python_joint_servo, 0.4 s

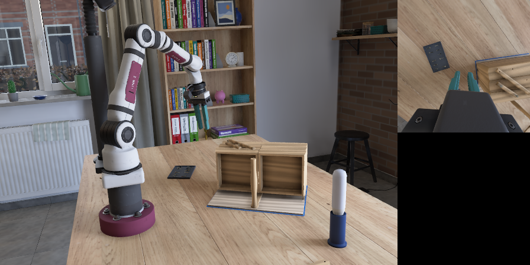R joints -39 18 100 -18 62 -20, 334 262 223, 14 8 -99, 68 -73 3, 18. Camera -18 -1036 523, 24 94 -23, 96 -26 -6
arm.servo_j([-0.677, 0.316, 1.738, -0.315, 1.077, -0.353])
arm.gripper.move(0.018)

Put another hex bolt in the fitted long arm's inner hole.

arm.servo_j([-0.819, 0.356, 1.770, -0.286, 0.996, 0.106])
